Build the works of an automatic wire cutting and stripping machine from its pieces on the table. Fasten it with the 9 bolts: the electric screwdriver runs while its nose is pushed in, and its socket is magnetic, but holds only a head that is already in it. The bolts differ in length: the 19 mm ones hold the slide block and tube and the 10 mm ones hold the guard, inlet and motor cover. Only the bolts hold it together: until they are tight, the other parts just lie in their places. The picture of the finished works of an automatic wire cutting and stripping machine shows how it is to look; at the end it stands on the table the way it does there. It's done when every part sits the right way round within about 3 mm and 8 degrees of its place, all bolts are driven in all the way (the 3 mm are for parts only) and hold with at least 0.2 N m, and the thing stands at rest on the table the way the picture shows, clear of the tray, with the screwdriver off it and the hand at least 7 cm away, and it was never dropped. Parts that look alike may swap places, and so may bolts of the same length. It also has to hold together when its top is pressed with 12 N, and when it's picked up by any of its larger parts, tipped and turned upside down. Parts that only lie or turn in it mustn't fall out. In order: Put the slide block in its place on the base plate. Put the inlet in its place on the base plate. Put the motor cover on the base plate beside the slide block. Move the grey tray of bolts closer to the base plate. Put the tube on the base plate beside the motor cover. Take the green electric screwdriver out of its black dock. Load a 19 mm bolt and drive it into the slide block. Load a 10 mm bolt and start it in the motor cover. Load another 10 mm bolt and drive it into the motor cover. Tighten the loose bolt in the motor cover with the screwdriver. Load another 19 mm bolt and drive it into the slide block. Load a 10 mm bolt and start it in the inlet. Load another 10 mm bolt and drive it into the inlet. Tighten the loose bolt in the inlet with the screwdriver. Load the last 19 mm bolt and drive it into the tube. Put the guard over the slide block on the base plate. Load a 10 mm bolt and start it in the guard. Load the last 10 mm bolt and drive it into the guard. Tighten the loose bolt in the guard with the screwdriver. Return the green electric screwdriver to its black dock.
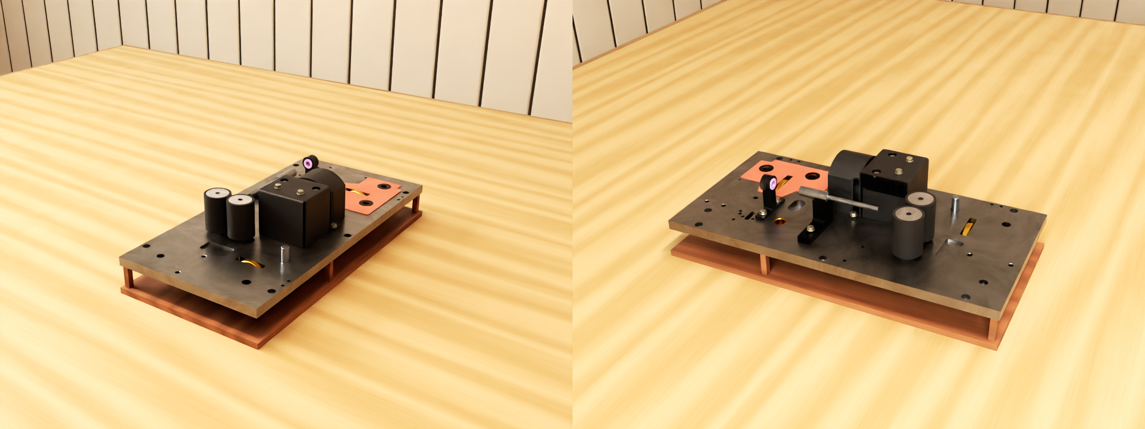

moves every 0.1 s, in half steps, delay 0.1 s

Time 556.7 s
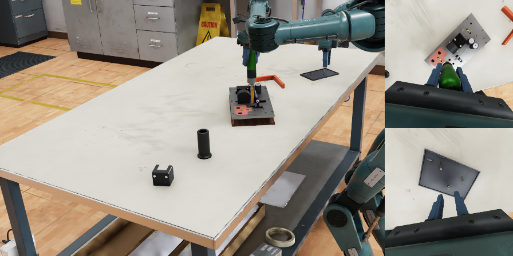C525 R640686783500600500551500586026e706600766 L544645684488597522585499553034e546596596

R499510502 L503500499
R498524503502500501490 L508504498
R495534504 L510506499
R494538503 L507504500
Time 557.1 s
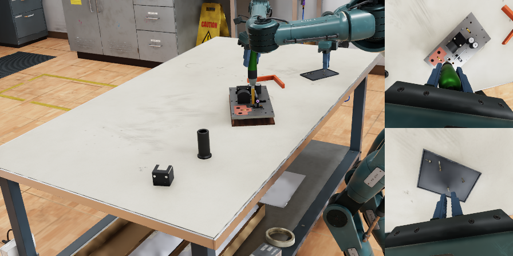C525 R639690784500600500551500586012e704602766 L545646683487597522585499553034e546597596

R495532501 L504504500
R496524500 L501504498
R497518501 L501502498
R500514500
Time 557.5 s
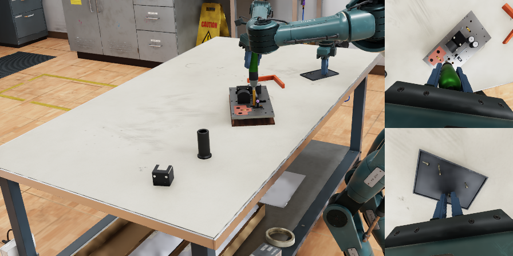C525 R638696784500600500551500586012e701604766 L545648683488597522585499553034e546597596

R503510499
hold
hold
R502504501500500500488
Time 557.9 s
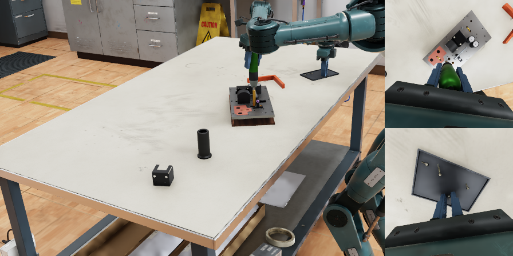C525 R638697784500600500551500586011e701605766 L545648683488597522585499553034e546597596

hold
hold
hold
hold
hold
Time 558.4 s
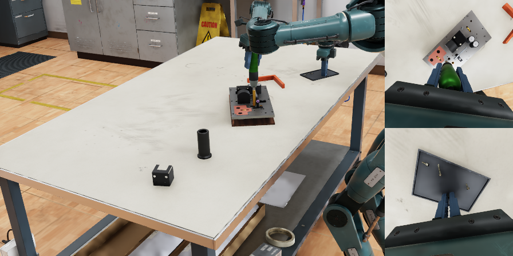C525 R638697784499600500551500586006e701605766 L545648683488597522585499553034e546597596

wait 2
R503502502
R502496501
R499490502
R495492504
R494500503
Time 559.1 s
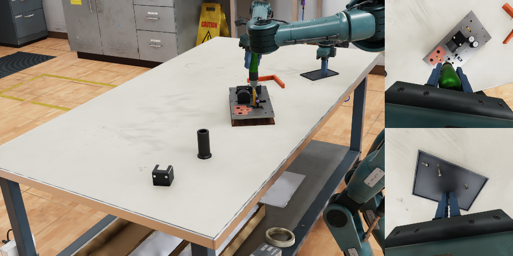C525 R638696784500600500551500586006e701604766 L545648683488597522585499553034e546597596

R495508504
R499510502500500500514
R500506500500500500505
hold
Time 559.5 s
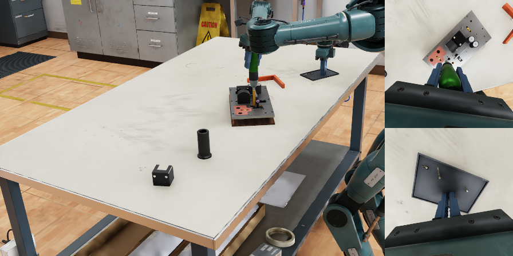C525 R637697785500600500551500586010e700605766 L546647683487597522585499553034e546597596

hold
R501500498
R501492498
R501478498500500500509
R502464497
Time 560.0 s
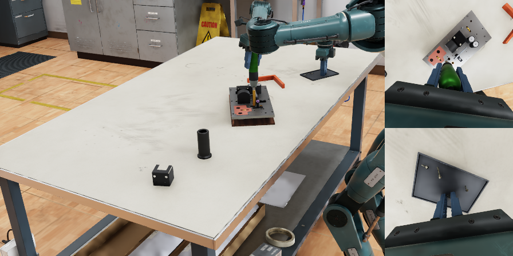C525 R637695785500600500551500586016e701604766 L545648683488597522585499553034e546597596

R505458496500500500510
R505460496
R505470496
R501484498
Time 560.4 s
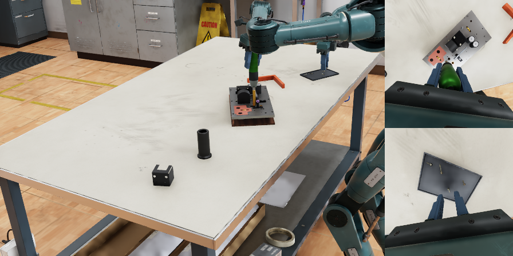C525 R638687784500600501551500586026e704601766 L545648683488597522585499553034e546597596

hold
R502500501
hold
hold
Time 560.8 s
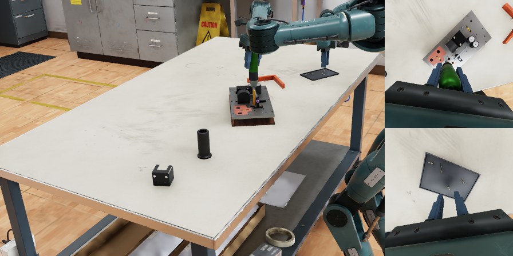C525 R638686784500600500551500586026e705601766 L545648683488597522585499553034e546597596

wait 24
L500500500
L500502500
L499502502
L501502503
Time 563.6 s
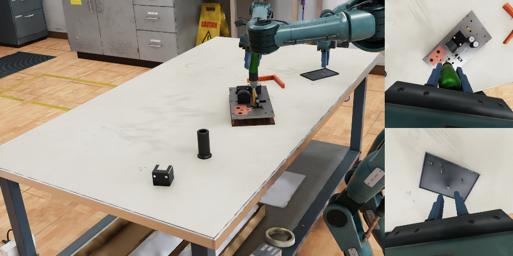C525 R638686784500600500551500586026e705601766 L545648683488597522585499553034e546597596

hold
hold
hold
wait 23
L501498498
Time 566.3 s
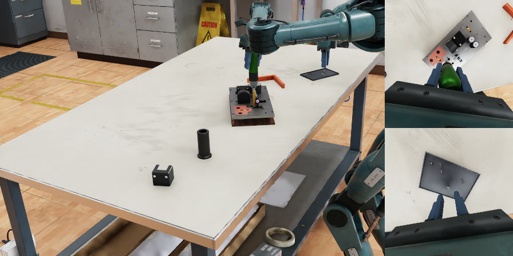C525 R638686784500600500551500586026e705601766 L545648684487597522585499553034e546597596

L500496496
L499496497
hold
L502498501
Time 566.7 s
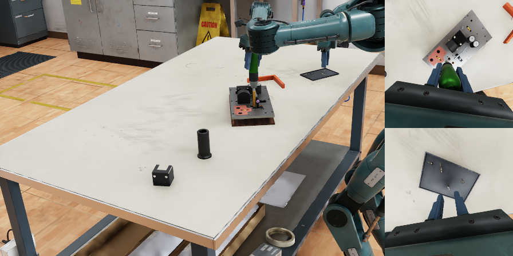C525 R638686784500600500551500586026e705601766 L545648683488597522585499553034e546597596

L503500499
hold
hold
hold
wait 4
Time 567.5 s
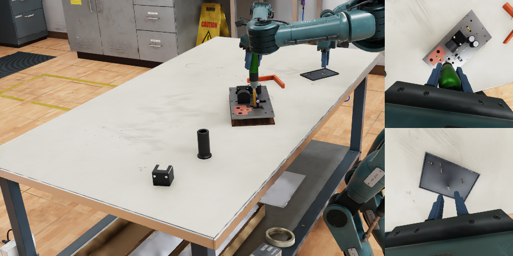C525 R638686784500600500551500586026e705601766 L546648683487597522585499553034e546598596

L500500500
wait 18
L498498499
L497498501498500499500
L497498501
L497498501
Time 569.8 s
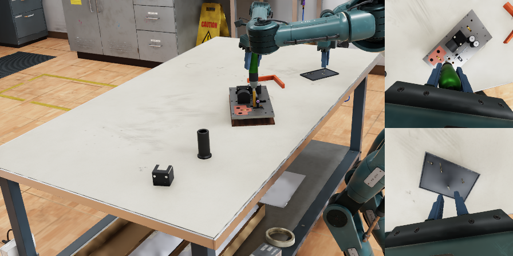C525 R638686784500600500551500586026e705601766 L545648683488597521585499553034e546597596

L498500499
hold
hold
hold
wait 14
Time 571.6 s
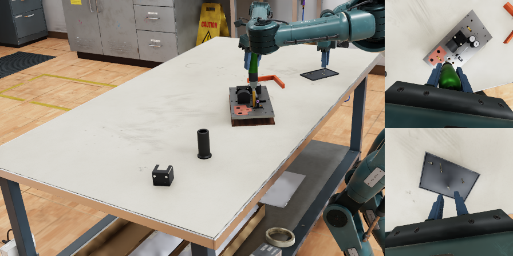C525 R638686784500600500551500586026e705601766 L545648683488597521585499553034e546597596

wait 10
L502498501
L501496503
hold
L501498503
hold
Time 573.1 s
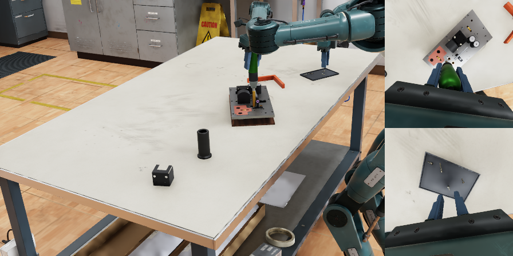C525 R638686784500600500551500586026e705601766 L545648684488597521585499553034e546597597

L500500500
hold
hold
hold
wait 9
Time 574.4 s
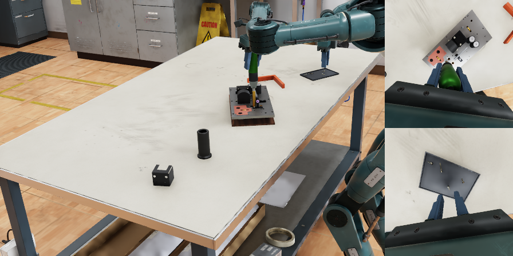C525 R638686784500600500551500586026e705601766 L545648684488597521585499553034e546598597

hold
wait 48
R500502500500498500490
R502520501500494500500 L503502499
R504538500500490500488 L503506499
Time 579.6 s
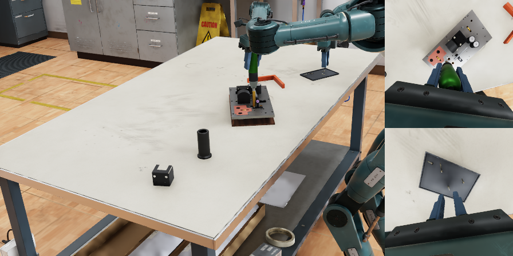C525 R639689784500600500548500588012e704602766 L545648683487597522585499553034e546598597

R505542499500488500500 L503508499500500500500
R505538499500490500500 L500510500
R502530501500494500500e489504503
R500522500
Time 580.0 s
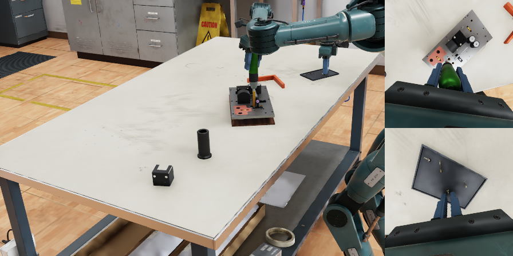C525 R640696784500600500542500591009e702604766 L545649684487597521585499553034e546598597

R497510501
hold
hold
R498504499500500500491
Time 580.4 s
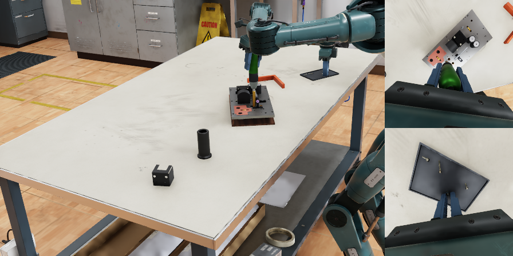C525 R639697784500600500542500591009e701604766 L545649683487597522585499553034e546598597

hold
hold
hold
hold
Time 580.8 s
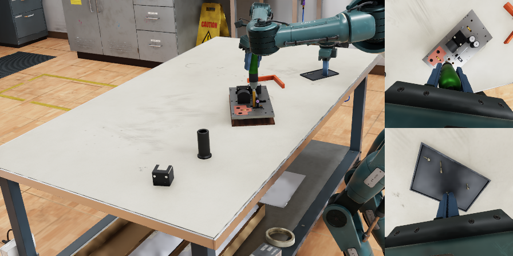C525 R639697784500600500542500591001e701604766 L545649683487597522585499553034e546598597

R502502504500500500500 L501506498
hold
R502504501 L500506500
hold
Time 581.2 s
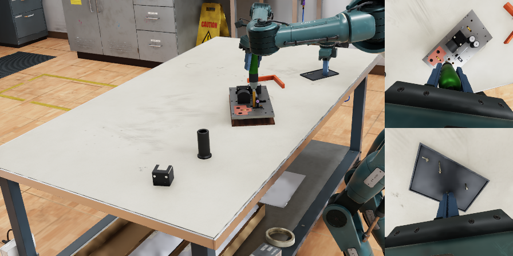C525 R639697784500600500542500591001e701604766 L545649683487597522585499553034e546598596

hold
hold
L500504500
L500500500
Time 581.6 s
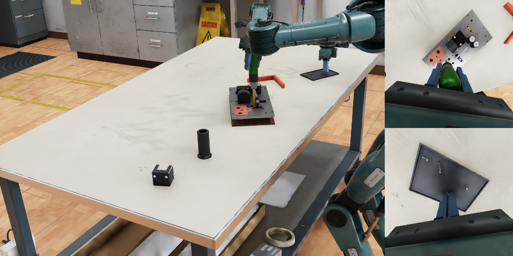C525 R639697784500600500542500591001e701604766 L545649683488597522585499553034e546598596

hold
hold
hold
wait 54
R501494498 L500498500
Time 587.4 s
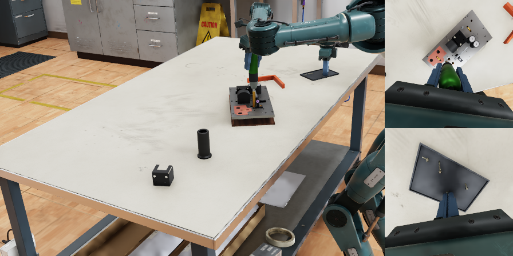C525 R639697784500600500542500591001e701604766 L545649683488597522585499553034e546598596

R498474499 L499490502
R493454496496496502500 L500484500
R488448481489486507500 L498478499
R474452460479474516500 L498476499
